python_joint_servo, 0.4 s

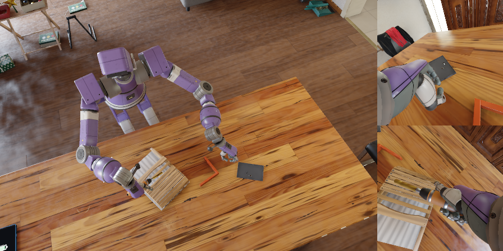R joints 83 33 -40 81 60 -105 28, 536 -204 920, -56 7 -83, 83 9 -55, 0, tips 66 96 78, 21 32 75, 5 28 62, -11 27 53. L joints 69 40 -47 81 21 -71 82, 633 308 810, 15 -14 -98, -69 -72 0, 1, tips 18 -35 106, 18 -59 108, 7 -43 74, -10 -40 66. Torso joints 420. Base. Camera 1219 -176 2397, -49 22 -84, 51 86 -7
right.servo_j([1.453, 0.584, -0.698, 1.407, 1.041, -1.841, 0.481])
right.gripper.move(0.000)
right.move_thumb(0.066, 0.096, 0.078)
right.move_index(0.021, 0.032, 0.075)
right.move_middle(0.005, 0.028, 0.062)
right.move_ring(-0.011, 0.027, 0.053)
left.servo_j([1.204, 0.702, -0.814, 1.410, 0.367, -1.234, 1.431])
left.gripper.move(0.001)
left.move_thumb(0.018, -0.035, 0.106)
left.move_index(0.018, -0.059, 0.108)
left.move_middle(0.007, -0.043, 0.074)
left.move_ring(-0.010, -0.040, 0.066)
torso.move(0.420)
base.move(0.000, 0.000, 0.000)

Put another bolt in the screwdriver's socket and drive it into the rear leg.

right.servo_j([1.453, 0.585, -0.697, 1.412, 1.041, -1.842, 0.484])
right.move_thumb(0.064, 0.095, 0.080)
right.move_index(0.021, 0.031, 0.069)
right.move_middle(0.006, 0.030, 0.059)
right.move_ring(-0.011, 0.030, 0.050)
left.servo_j([1.202, 0.705, -0.812, 1.412, 0.369, -1.232, 1.431])
left.gripper.move(0.000)
left.move_index(0.019, -0.059, 0.108)
left.move_ring(-0.010, -0.041, 0.066)
base.move(0.010, 0.064, -0.060)
